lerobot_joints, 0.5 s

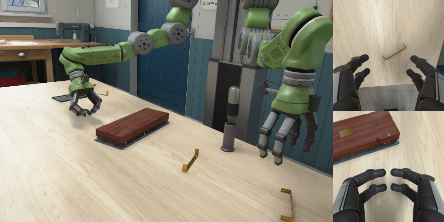R joints 13 14 49 23 73 -115 24, 575 -168 51, 0 59 -81, 100 1 0, 8, tips 18 -12 130, 18 12 131, -18 12 131, -18 -12 131. L joints 44 9 65 35 52 -140 4, 434 551 158, -2 1 -100, -100 9 2, 94, tips 19 57 147, 18 -53 147, -18 -53 147, -18 53 147. Torso joints 698. Base. Camera 1005 799 423, -62 -72 -32, -77 64 5
{"right_j1.pos": 13.5, "right_j2.pos": 13.7, "right_j3.pos": 48.8, "right_j4.pos": 22.9, "right_j5.pos": 73.4, "right_j6.pos": -115.3, "right_j7.pos": 24.3, "right_grip.pos": 7, "right_thumb_x.pos": 18.4, "right_thumb_y.pos": -12.2, "right_thumb_z.pos": 130.5, "right_index_x.pos": 18.4, "right_index_y.pos": 12.1, "right_index_z.pos": 130.6, "right_middle_x.pos": -18.4, "right_middle_y.pos": 11.9, "right_middle_z.pos": 130.6, "right_ring_x.pos": -18.4, "right_ring_y.pos": -11.7, "right_ring_z.pos": 130.5, "left_j1.pos": 44.4, "left_j2.pos": 8.9, "left_j3.pos": 65.2, "left_j4.pos": 34.5, "left_j5.pos": 52.4, "left_j6.pos": -140.2, "left_j7.pos": 3.7, "left_grip.pos": 75, "left_thumb_x.pos": 18.7, "left_thumb_y.pos": 57.3, "left_thumb_z.pos": 147.0, "left_index_x.pos": 18.4, "left_index_y.pos": -53.0, "left_index_z.pos": 146.8, "left_middle_x.pos": -18.4, "left_middle_y.pos": -52.8, "left_middle_z.pos": 146.9, "left_ring_x.pos": -18.4, "left_ring_y.pos": 53.0, "left_ring_z.pos": 146.8, "t1.pos": 698.1, "forward.pos": 0.0, "left.pos": 0.0, "turn_left.pos": 0.0}

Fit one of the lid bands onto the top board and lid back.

{"right_j1.pos": 13.4, "right_j2.pos": 13.8, "right_j3.pos": 48.7, "right_j4.pos": 22.9, "right_j5.pos": 73.3, "right_j6.pos": -115.2, "right_j7.pos": 24.3, "right_grip.pos": 7, "right_thumb_x.pos": 18.4, "right_thumb_y.pos": -12.3, "right_thumb_z.pos": 130.5, "right_index_x.pos": 18.4, "right_index_y.pos": 12.2, "right_index_z.pos": 130.5, "right_middle_x.pos": -18.4, "right_middle_y.pos": 12.0, "right_middle_z.pos": 130.6, "right_ring_x.pos": -18.4, "right_ring_y.pos": -11.8, "right_ring_z.pos": 130.5, "left_j1.pos": 46.0, "left_j2.pos": 6.3, "left_j3.pos": 65.1, "left_j4.pos": 31.5, "left_j5.pos": 44.9, "left_j6.pos": -129.0, "left_j7.pos": 29.5, "left_grip.pos": 46, "left_thumb_x.pos": 18.7, "left_thumb_y.pos": 41.7, "left_thumb_z.pos": 143.7, "left_index_x.pos": 18.4, "left_index_y.pos": -29.6, "left_index_z.pos": 130.5, "left_middle_x.pos": -18.4, "left_middle_y.pos": -29.8, "left_middle_z.pos": 130.6, "left_ring_x.pos": -18.4, "left_ring_y.pos": 29.6, "left_ring_z.pos": 130.5, "t1.pos": 698.1, "forward.pos": -0.1, "left.pos": -0.1, "turn_left.pos": 0.0}
